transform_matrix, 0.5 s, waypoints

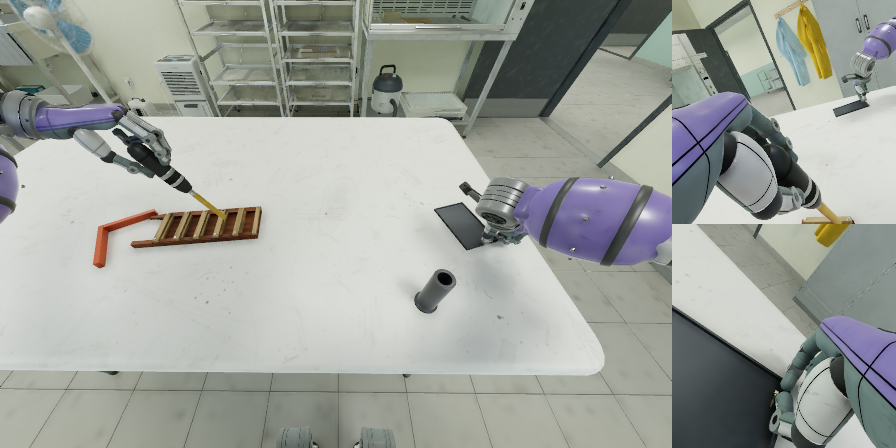R 522 -404 763, 1 -4 -100, 30 -95 4, 0, tips 18 38 107, 19 56 108, 7 44 74, -10 40 66. L 530 328 997, 1 -49 -87, -46 77 -43, 22, tips 15 -25 124, 24 -62 125, 6 -61 126, -10 -43 56. Base. Head 0 50. Camera 183 0 1238, 64 0 -77, 0 -100 0
right matrix: 0.952 0.305 0.008 0.522 0.305 -0.952 -0.040 -0.404 -0.005 0.041 -0.999 0.763; gripper: 0.000; thumb: 0.018 0.038 0.107; index: 0.019 0.056 0.108; middle: 0.007 0.044 0.074; ring: -0.010 0.040 0.066
left matrix: -0.886 -0.464 0.006 0.530 -0.408 0.772 -0.487 0.328 0.221 -0.434 -0.873 0.997; gripper: 0.022; thumb: 0.015 -0.025 0.124; index: 0.024 -0.062 0.125; middle: 0.006 -0.061 0.126; ring: -0.010 -0.043 0.056
base: 0.000 0.000 0.000
head: 0.000 0.873

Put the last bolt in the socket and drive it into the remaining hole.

right matrix: 0.952 0.305 0.009 0.531 0.305 -0.951 -0.041 -0.401 -0.004 0.041 -0.999 0.763
left matrix: -0.886 -0.464 0.006 0.530 -0.407 0.772 -0.488 0.328 0.222 -0.435 -0.873 0.998; gripper: 0.007; thumb: 0.017 -0.048 0.118; index: 0.023 -0.053 0.122; middle: 0.006 -0.051 0.121
